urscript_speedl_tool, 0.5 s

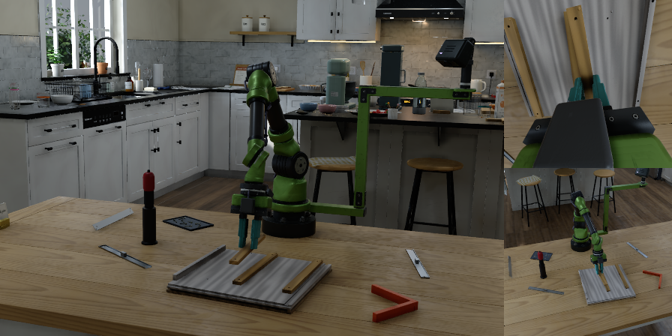R -2 487 1601, -7 97 -25, -96 0 29, 20. Camera 1327, 0 18 98, 100 -2 0

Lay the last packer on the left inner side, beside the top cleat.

speedl(in_tool([0.003, 0.084, 0.042, -0.04, -0.01, 0.20]), a=5)
rq_move(255)
